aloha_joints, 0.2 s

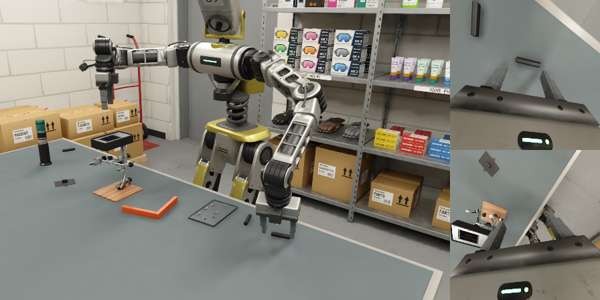R joints 82 50 -70 106 -91 104 -85, 432 -222 274, 0 0 -100, -64 -76 0, 84. L joints 62 69 -94 55 -77 78 -169, 337 547 33, -29 -15 -94, -47 88 0, 68. Torso joints 440. Base. Camera 1102 1120 595, -65 -68 -33, -73 69 2
[1.082, 1.198, -1.638, 0.966, -1.337, 1.367, -2.947, 0.62, 1.427, 0.876, -1.221, 1.853, -1.596, 1.822, -1.482, 0.77, 0.440, 0.000, 0.000, 0.000]

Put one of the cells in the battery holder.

[1.064, 1.184, -1.643, 0.943, -1.322, 1.402, -2.978, 0.62, 1.426, 0.876, -1.221, 1.853, -1.597, 1.822, -1.482, 0.77, 0.440, 0.000, 0.000, 0.000]
